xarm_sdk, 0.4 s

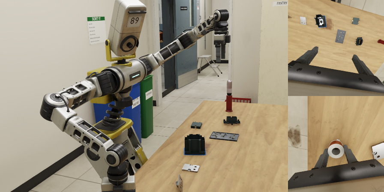R 301 -539 32, 0 0 -100, 90 44 0, 48. L 481 242 448, 1 0 -100, 0 100 0, 110. Base. Camera 789 -1313 667, -42 87 -25, 90 42 -6
right.set_servo_cartesian([301.0, -539.2, 31.7, -179.8, 0.0, 116.3])
right.set_gripper_position(368)
left.set_servo_cartesian([480.6, 241.5, 448.0, -180.0, 0.3, -179.9])
left.set_gripper_position(850)
base.move(0.0, 0.0, 0.0)

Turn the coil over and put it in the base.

right.set_servo_cartesian([308.2, -521.8, 65.9, -180.9, -2.6, 114.2])
right.set_gripper_position(276)
